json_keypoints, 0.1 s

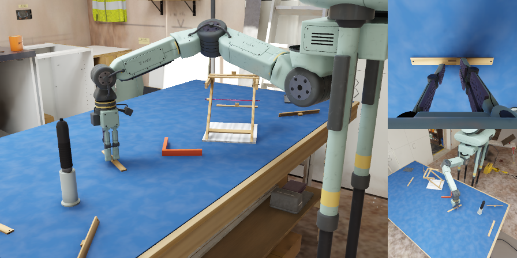R 780 241 32, 0 0 -100, -91 42 0, 33. Base. Camera -184 1107 529, 56 -77 -32, -81 -59 -1
{"arm": {"points": [780.7, 241.1, 151.8, 804.1, 230.1, 31.7, 756.4, 252.1, 31.9]}, "base": [0.0, 0.0, 0.000]}

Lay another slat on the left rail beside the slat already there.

{"arm": {"points": [779.3, 238.4, 149.1, 802.7, 227.4, 29.0, 755.0, 249.3, 29.2]}, "base": [0.0, -0.2, 0.000]}
